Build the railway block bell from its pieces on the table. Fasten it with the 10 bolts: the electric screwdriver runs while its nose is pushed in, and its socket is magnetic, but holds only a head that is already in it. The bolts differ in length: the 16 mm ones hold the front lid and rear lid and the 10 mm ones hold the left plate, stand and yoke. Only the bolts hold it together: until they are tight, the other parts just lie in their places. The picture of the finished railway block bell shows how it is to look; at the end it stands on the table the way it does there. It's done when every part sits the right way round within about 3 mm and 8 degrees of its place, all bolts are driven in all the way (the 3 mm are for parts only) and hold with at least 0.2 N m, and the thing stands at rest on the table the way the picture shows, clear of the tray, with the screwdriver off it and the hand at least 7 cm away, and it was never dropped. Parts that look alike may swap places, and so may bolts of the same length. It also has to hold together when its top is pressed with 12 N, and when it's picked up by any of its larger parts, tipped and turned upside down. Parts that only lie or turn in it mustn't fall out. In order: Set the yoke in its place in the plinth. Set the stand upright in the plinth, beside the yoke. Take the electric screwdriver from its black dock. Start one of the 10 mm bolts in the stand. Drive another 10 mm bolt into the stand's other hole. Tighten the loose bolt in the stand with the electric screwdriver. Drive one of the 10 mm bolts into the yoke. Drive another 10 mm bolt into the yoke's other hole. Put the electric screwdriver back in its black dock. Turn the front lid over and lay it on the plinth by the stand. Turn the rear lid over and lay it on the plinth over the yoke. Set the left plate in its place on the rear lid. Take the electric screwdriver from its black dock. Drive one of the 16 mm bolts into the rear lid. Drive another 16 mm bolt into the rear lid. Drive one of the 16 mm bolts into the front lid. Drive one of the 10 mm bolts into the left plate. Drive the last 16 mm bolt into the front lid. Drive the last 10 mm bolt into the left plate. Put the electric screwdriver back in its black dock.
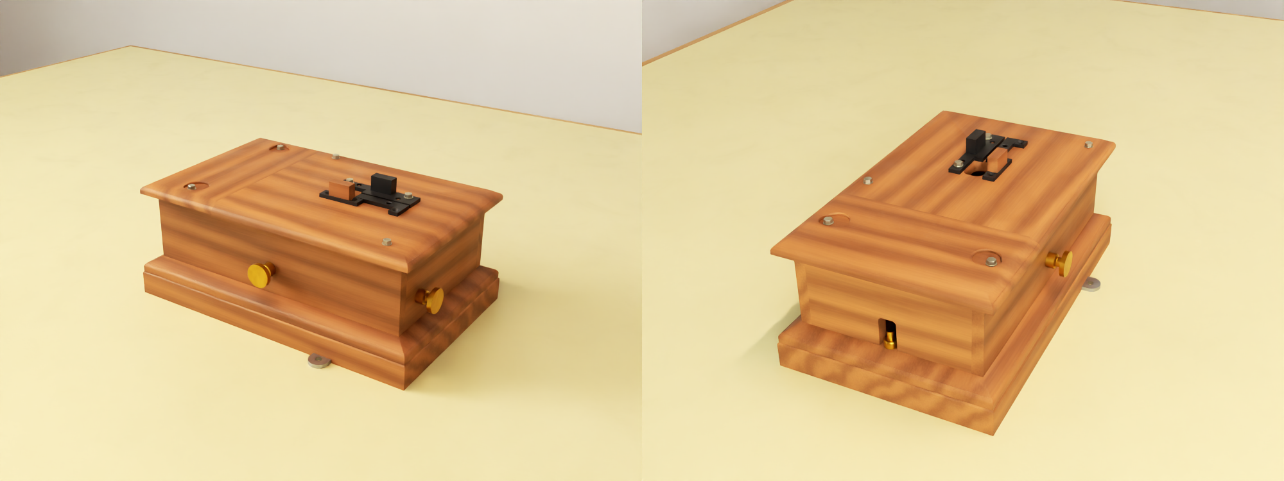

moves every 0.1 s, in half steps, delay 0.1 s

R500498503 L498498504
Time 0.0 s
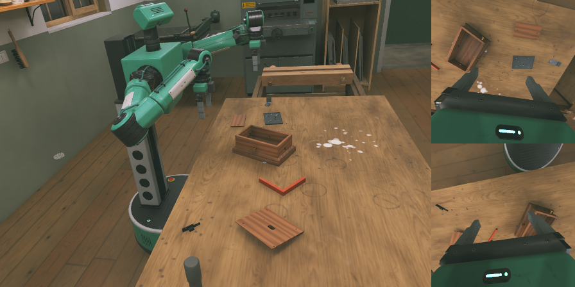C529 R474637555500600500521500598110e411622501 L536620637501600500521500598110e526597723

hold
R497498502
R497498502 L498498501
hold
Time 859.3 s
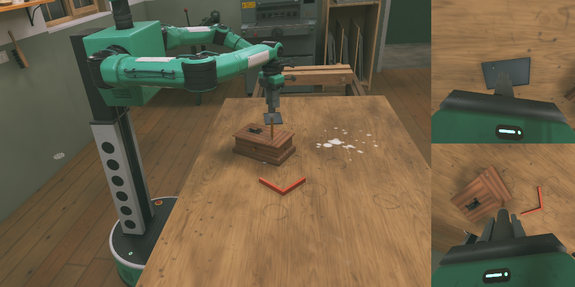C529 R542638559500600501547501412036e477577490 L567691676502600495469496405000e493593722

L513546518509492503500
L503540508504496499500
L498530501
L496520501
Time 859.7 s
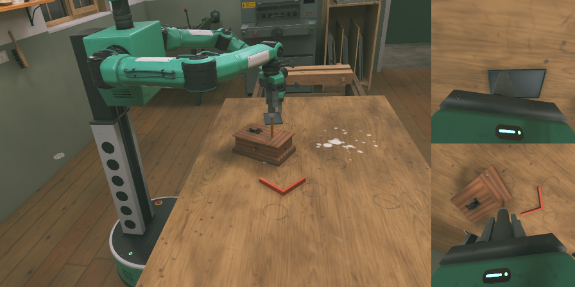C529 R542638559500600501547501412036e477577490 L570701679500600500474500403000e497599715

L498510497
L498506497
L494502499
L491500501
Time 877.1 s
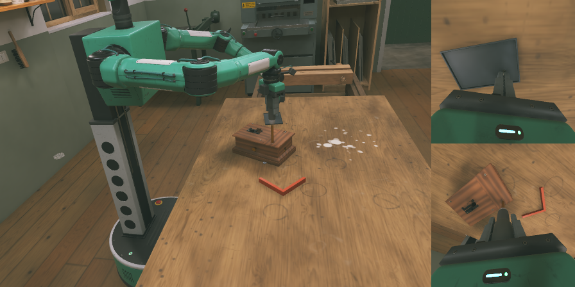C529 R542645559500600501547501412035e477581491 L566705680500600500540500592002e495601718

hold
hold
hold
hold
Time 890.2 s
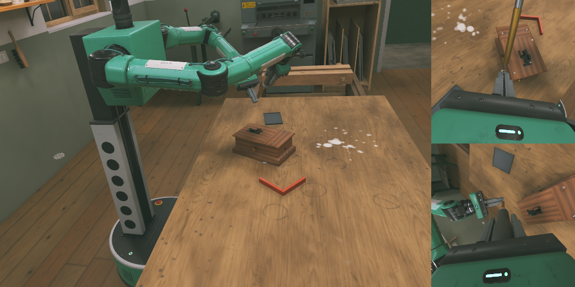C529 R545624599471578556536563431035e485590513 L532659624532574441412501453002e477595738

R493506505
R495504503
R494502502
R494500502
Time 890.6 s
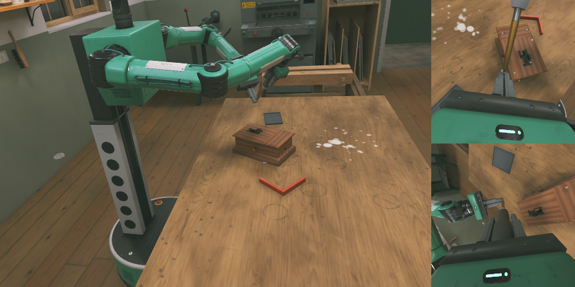C529 R544626601471578556536563431035e485591514 L532659624532574441412501453002e477595738

hold
R496498501
hold
hold
R494498499 L496496498
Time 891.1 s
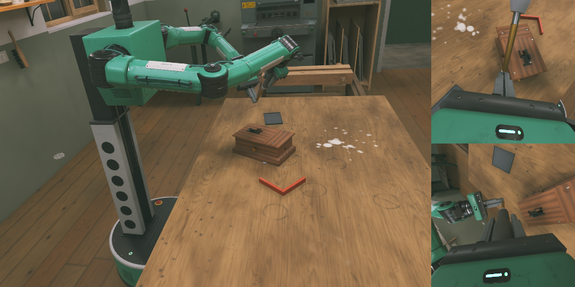C529 R544627602471578556536563431035e485592514 L532659624532575441412501453002e477595738

R493498497
R495500496
R499500498
R498498501500500500500
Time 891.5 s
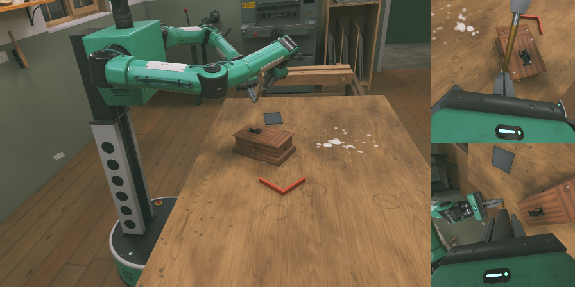C529 R543627601471578556536563431035e485592513 L531659624532575441412501453002e477595738

R497498502
R495498503
R494502502
R492504503
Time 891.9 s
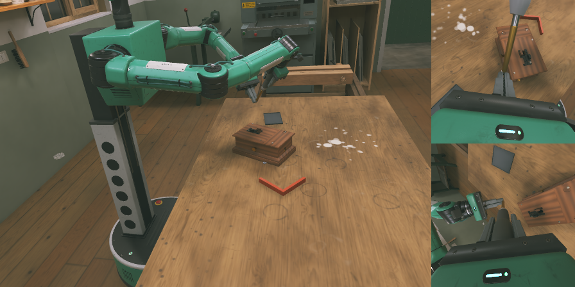C529 R543627602471578555536562431035e485592514 L532659624532575442412501453002e477595738

R492508503
R493508505
R493506505
R494500502 L499492496497500500500
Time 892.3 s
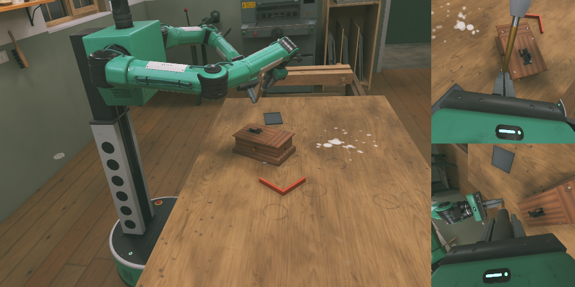C529 R543628602471578555536563431035e485592514 L531659624531575442412501453002e477595738

R498494497
R501490494
hold
hold
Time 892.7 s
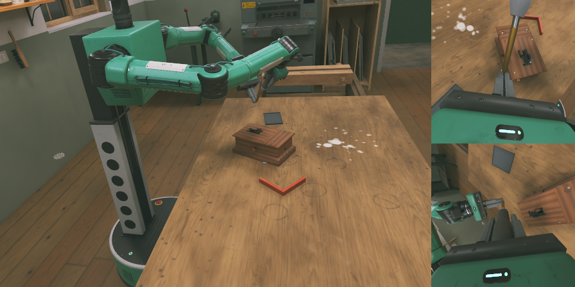C529 R543627602471578556536563431035e485592514 L532659624531575441412500453002e477595738

hold
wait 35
L498498497500500500514
L498498497500500500510
hold
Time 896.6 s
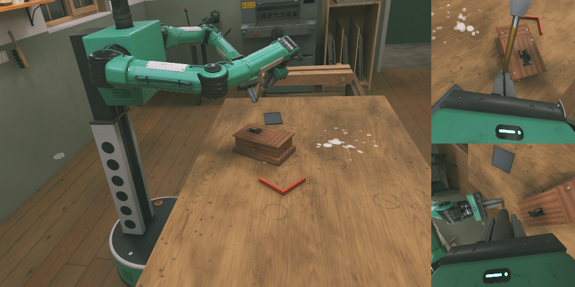C529 R543627602471578555536563431035e485592514 L532659624531575441412500453014e477595738

hold
hold
hold
hold
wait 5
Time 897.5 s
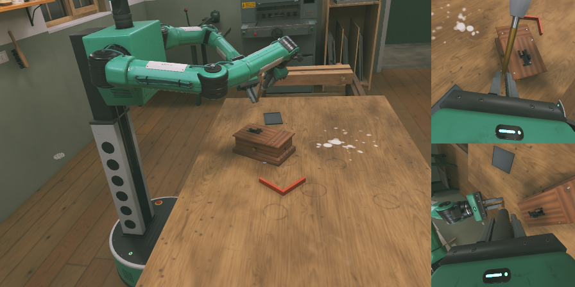C529 R543628602471578556536563431035e485592514 L532659624531575441412500453012e477595738

hold
L497498500
hold
hold
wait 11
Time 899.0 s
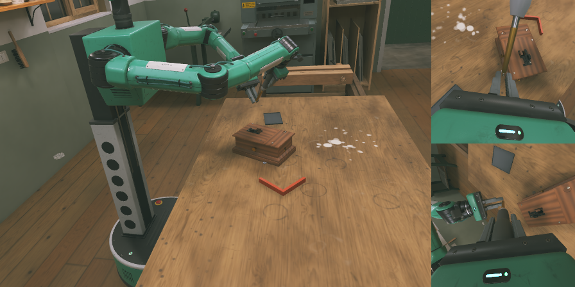C529 R543628602471578556536563431035e485592514 L532659624531575441412500453012e477595738

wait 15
R498494497
R498492494
R498488490499500498500
R497486482495500496500
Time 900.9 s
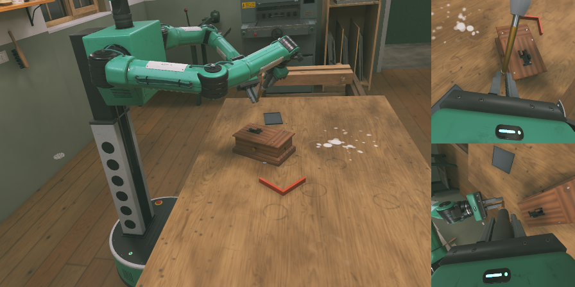C529 R543627602471578556536563431035e485592514 L532659624531575441412500453012e477595738

R493488476488500494500 L496496501
R483498468478500489500e496468476 L492490503
R467506460466500482500 L489486512503500500500e493488507
R451512451453500474500 L483486529507500503500
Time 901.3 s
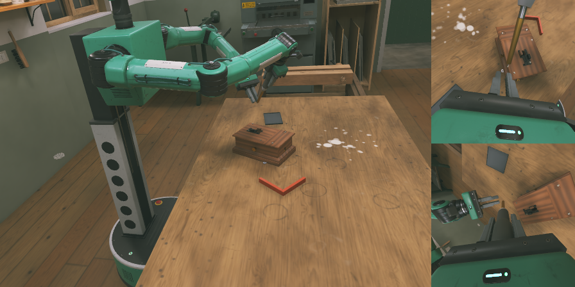C529 R542626597475584548539554426036e485588510 L531658624531575441412500453012e476595739

R443516450448500471500 L476488546513500505500
R447528452452500473500 L465498566522500511500
R461528459458500478500 L462504585531500517500
R475528468471500486500 L457514599539500521500
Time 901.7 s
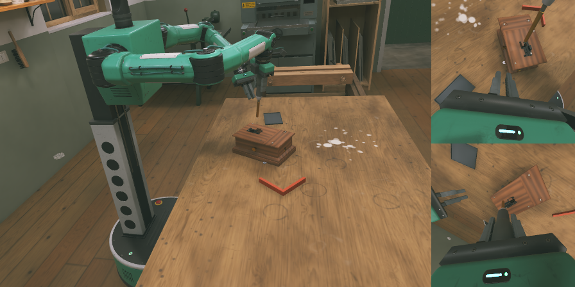C529 R532631588493598516546517413035e482575502 L527657633528581448412501453012e471590743

R485524481481498491500 L453520608544500525500
R489518491 L454522613547500526500
R493510497497500500500 L456522609546500524500
L460518596539500521500
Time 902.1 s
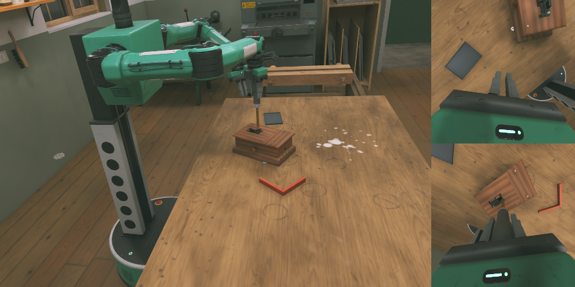C529 R529637584501600500547500412036e482573502 L519661655514596475412500453012e465586748

L466512580533500519500
L473504556524500513500
L483500531515500507500
L490498514
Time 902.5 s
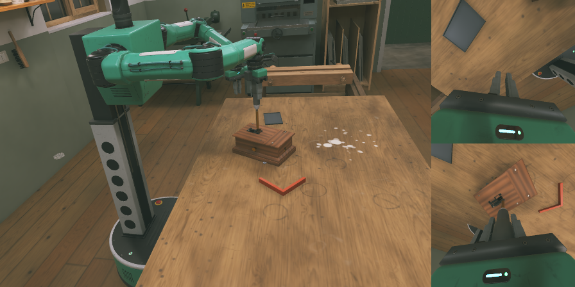C529 R529637584500600500547500412036e482573503 L512664672502600497412500453012e461585749

hold
hold
L499498498
hold
hold
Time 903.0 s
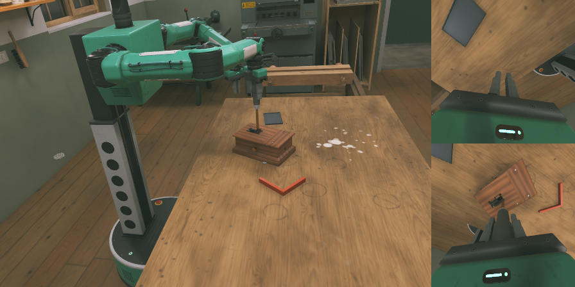C529 R529637584500600500547500412036e482573503 L511664674500600500412500453012e461585750

hold
hold
hold
hold
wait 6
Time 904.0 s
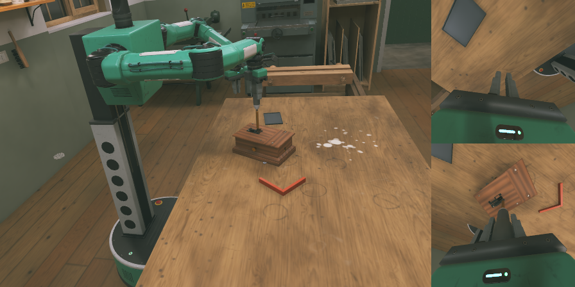C529 R529637584500600500547500412036e482573503 L511664674500600500412500453012e461585750

hold
hold
hold
hold
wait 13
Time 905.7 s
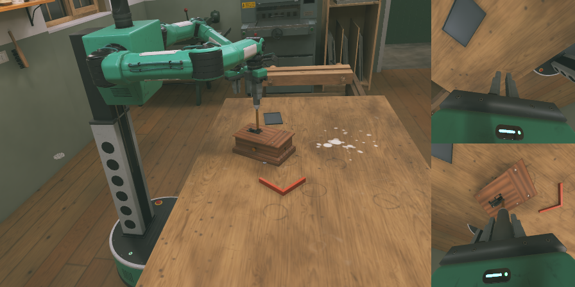C529 R529637584500600500547500412035e482573503 L511664674500600500412500453012e461585750

hold
hold
hold
hold
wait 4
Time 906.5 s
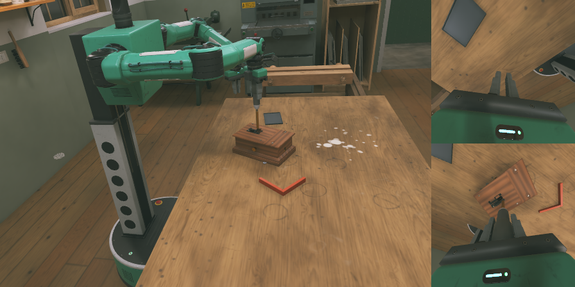C529 R529637584500600500547500412035e482573503 L511664674500600500412500453012e461585750

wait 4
R496498498
R496502498
R497504500
R497506500
